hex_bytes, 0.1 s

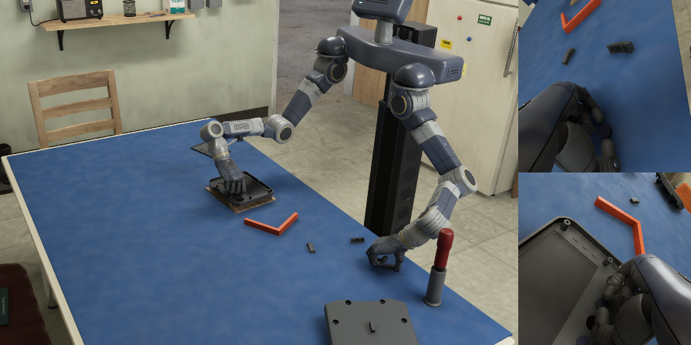R -65 944 1673, 0 100 0, 65 0 -76, 3, tips 18 33 107, 19 58 108, 7 44 67, -10 41 60, -22 41 54. L 386 972 1300, -2 100 1, 87 2 -50, 13, tips 17 -27 107, 17 -67 108, 6 -43 75, -10 -40 66, -21 -39 59. Base. Camera 1728, 1 45 89, 100 -2 0

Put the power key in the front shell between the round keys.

800800800800800800FE5800800800800800800800800800800800800800800800800800800800800800E808007CA7FF800840800800800800800800800800800800800800800
